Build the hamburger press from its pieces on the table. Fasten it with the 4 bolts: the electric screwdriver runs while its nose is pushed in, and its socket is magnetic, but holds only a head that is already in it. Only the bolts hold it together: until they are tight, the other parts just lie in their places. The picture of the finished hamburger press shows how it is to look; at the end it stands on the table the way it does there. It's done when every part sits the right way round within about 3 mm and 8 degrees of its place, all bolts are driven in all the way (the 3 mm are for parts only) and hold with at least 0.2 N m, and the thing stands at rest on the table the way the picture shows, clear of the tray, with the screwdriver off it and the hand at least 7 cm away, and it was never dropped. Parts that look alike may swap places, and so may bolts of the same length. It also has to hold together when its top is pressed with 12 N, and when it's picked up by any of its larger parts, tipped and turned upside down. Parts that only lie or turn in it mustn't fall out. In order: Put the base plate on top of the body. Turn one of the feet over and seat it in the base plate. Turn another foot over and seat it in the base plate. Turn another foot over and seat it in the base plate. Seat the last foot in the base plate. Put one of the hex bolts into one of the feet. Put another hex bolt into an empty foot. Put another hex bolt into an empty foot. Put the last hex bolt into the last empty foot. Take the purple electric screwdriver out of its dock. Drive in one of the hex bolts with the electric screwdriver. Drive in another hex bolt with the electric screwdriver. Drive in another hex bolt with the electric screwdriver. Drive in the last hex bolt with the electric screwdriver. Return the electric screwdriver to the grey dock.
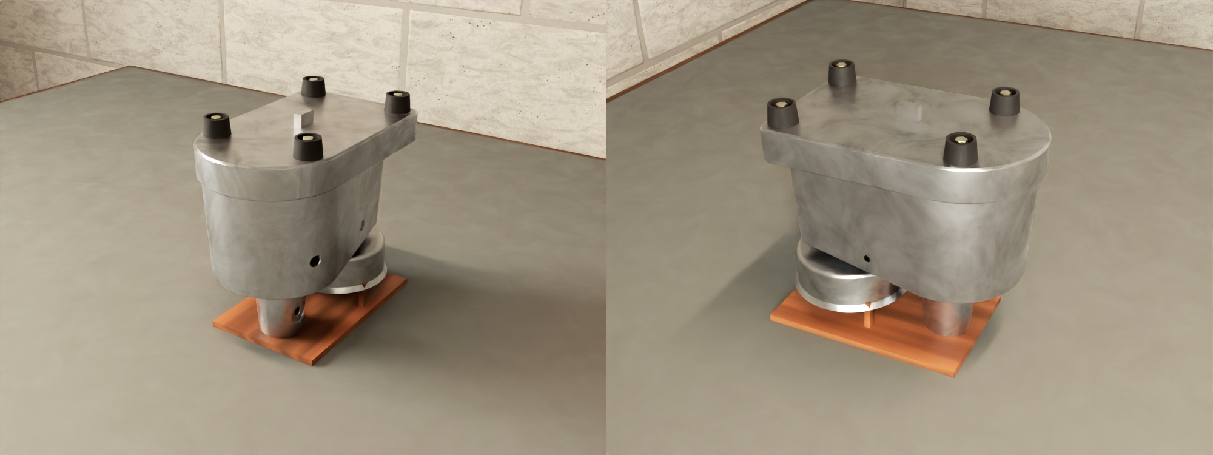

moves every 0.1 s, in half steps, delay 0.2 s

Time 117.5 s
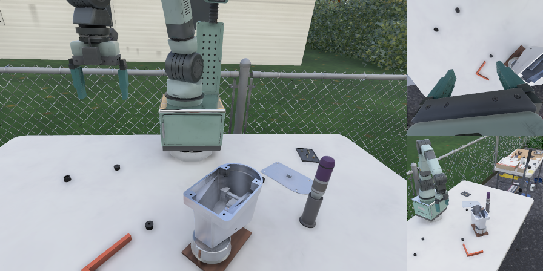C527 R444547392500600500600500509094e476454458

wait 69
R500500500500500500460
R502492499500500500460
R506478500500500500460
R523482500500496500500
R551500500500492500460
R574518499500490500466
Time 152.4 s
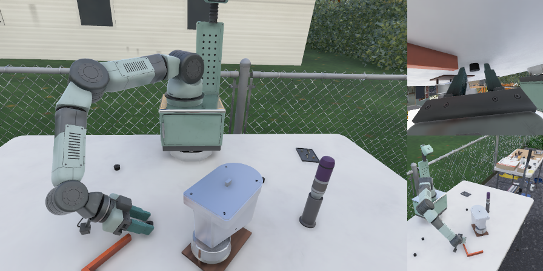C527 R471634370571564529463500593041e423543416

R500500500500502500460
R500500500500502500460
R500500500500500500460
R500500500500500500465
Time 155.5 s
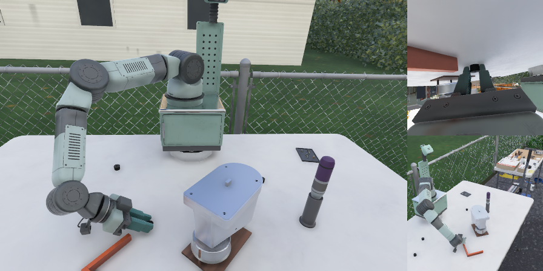C527 R471634370571564528464500593022e423544416

R495482504494500517500
R495488504488498526500
R495494504486498533500
R493498505487500535500
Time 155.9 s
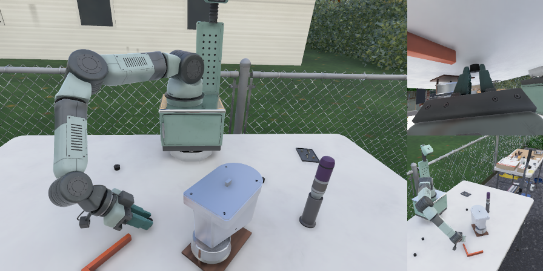C527 R470632371565572526463500593022e423537416

R492500507487500535500
R492500507487500535500
R492500507485500535500
R493502509487500535500
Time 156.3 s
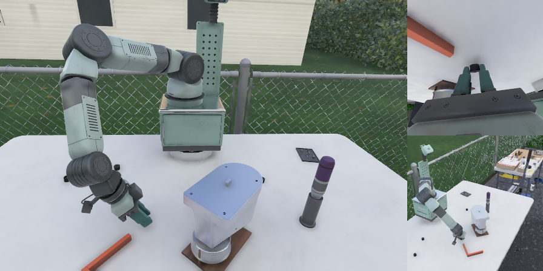C527 R469631372543588518463500593022e427521415

R493502509487500535500
R493502511487500535500
R493502511487500535500
R493502509487500535500
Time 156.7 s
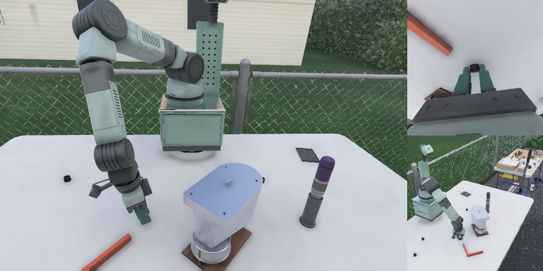C527 R467632374518598507463500593022e440507411

R493502509487500535500
R493502511488500536500
R491502510488500536500
R492502507487500535500
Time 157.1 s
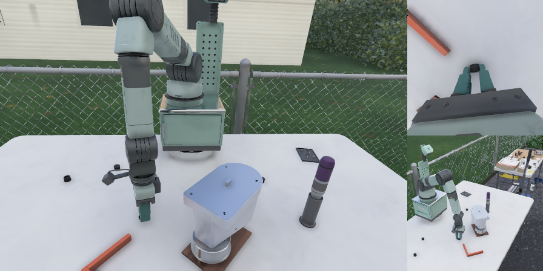C527 R466633376493600497463500593022e466497404

R492502507487500535500
R491502505488500536500
R491502503486500537500
R491504503486500537500
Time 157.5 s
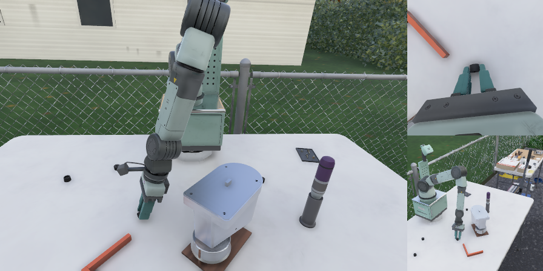C527 R464633378468594488463500593022e506501401

R494506502489500529500
R498512501494500517500
R499514503498500507500
R499510503
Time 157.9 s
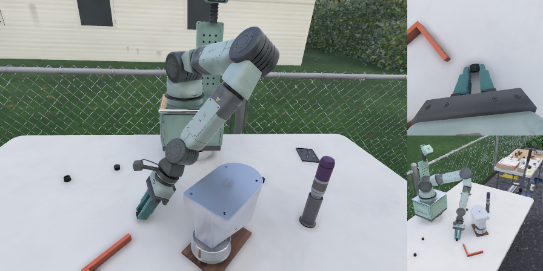C527 R463634378447582479463500593022e538519408

hold
R498504501500500500500
hold
hold
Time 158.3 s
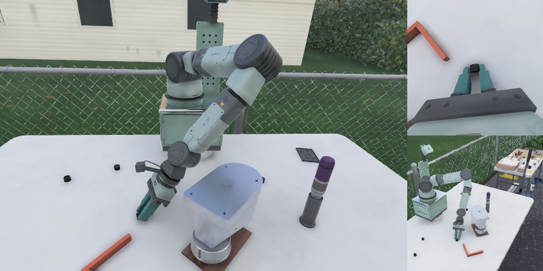C527 R463635378446581479463500593022e542523409

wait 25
R501504502502500499516
hold
hold
hold
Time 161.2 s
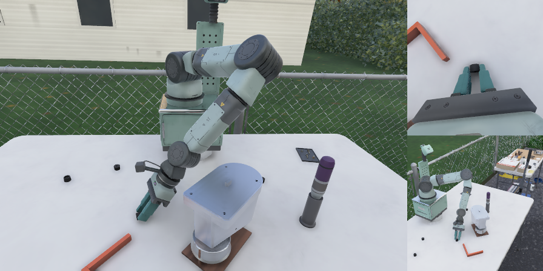C527 R463635378446581479464500593022e542523409

R498498501502500495500
R498494501506500483500
R496492501511500472500
R497492499514500467500
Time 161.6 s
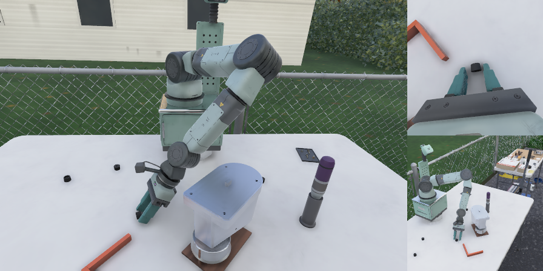C527 R463635379447582479463500593038e540522408

R497492499513500465500
R497494499513500465500
R497496499513500465500
R497496497514500467500
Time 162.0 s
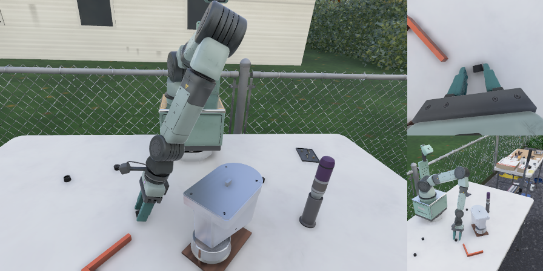C527 R462633379467594488463499593038e510504401

R496496495512500468500e313490530
R496496495511500466500
R497498497513500465500
R496500499513500465500
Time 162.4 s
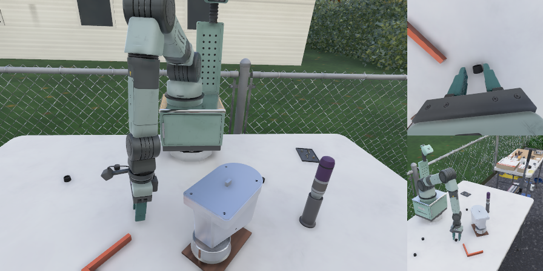C527 R461633378490600497463499593038e470496404

R496502499515500465500
R497504499513500465500
R497504499511502466500
R500506500511502471500
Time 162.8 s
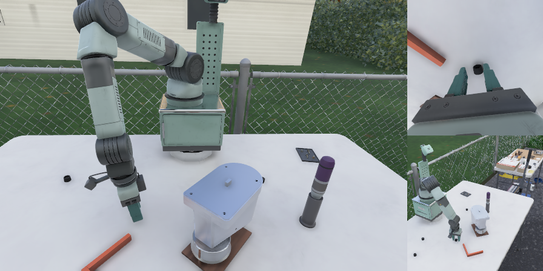C527 R460632378516598507463499593038e438505414

R500506500509500478500
R500504500504500488500
hold
hold
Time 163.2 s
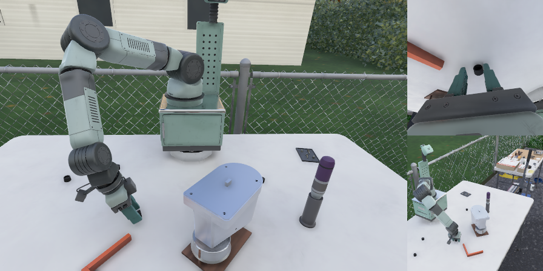C527 R460633377537592515463500593038e424517420

hold
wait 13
R499504503500496500500
R496508508500492500500
R495508508500492500500
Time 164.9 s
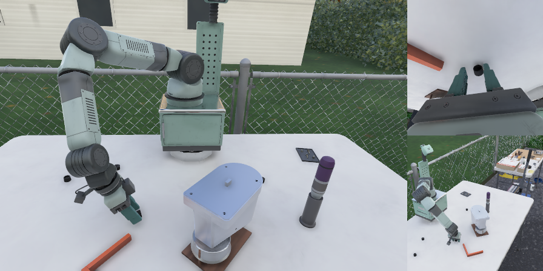C527 R460634378538591515463500593038e424518420

R496508506500494500500
R497508503
hold
hold
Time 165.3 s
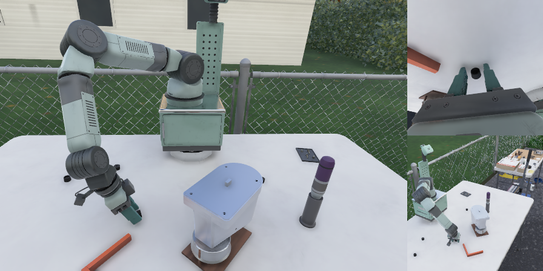C527 R459635379537591517458500591038e423519420

R500500500500500500462
hold
hold
hold
hold
